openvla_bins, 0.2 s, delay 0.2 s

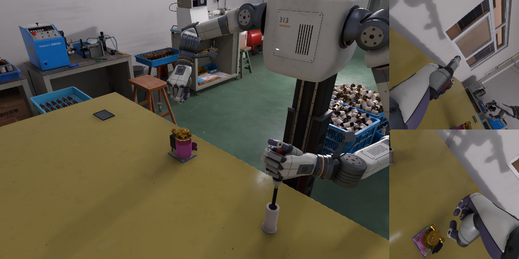R -43 -104 1042, 1 86 50, -38 47 -80, 4, tips 17 33 106, 18 61 107, 6 43 74, -10 40 66, -21 39 59. L 194 44 755, -68 -43 60, 73 -31 61, 0, tips 67 -94 80, 22 -47 82, 5 -44 80, -11 -39 75, -29 -46 75. Base. Camera 712, -2 -86 -50

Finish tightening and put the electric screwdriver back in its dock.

128 128 128 128 128 128 10 128 128 128 128 128 128 128 128 128 128 128 128 128 128 128 128 145 137 128 128 128 0 128 128 128 128 128 128 128 128 128 128 128 128 128 128 128 128 128 128
